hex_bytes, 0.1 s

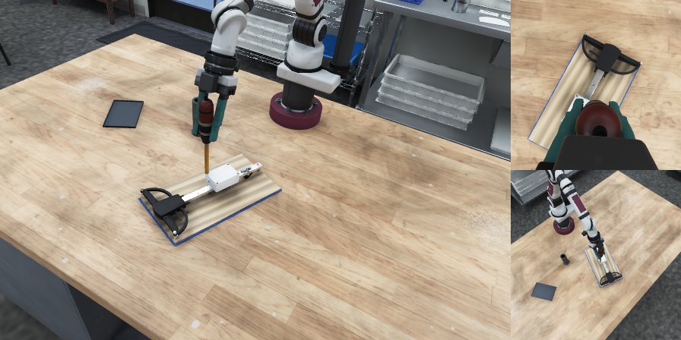R -72 506 700, -17 93 -31, -87 0 49, 32. Camera 1448, 5 66 75, 100 -8 0

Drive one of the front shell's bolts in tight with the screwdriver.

8058007F4800800800B86
